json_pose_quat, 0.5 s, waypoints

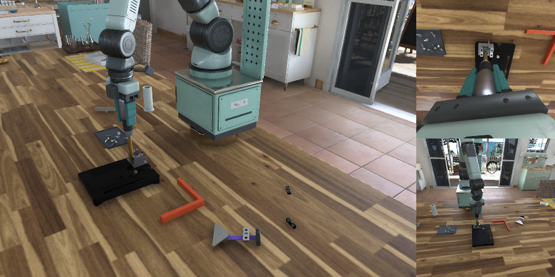R 368 49 184, 0 0 -100, -22 98 0, 34. Camera 705 935 613, -51 -71 -47, -81 58 1
{"arm": {"position": [0.368, 0.049, 0.184], "rotation": [0.002, 0.108, -0.994, -0.001], "gripper": 0.034}}

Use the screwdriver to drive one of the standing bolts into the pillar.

{"arm": {"position": [0.368, 0.049, 0.180], "rotation": [-0.002, 0.108, -0.994, 0.000], "gripper": 0.000}}
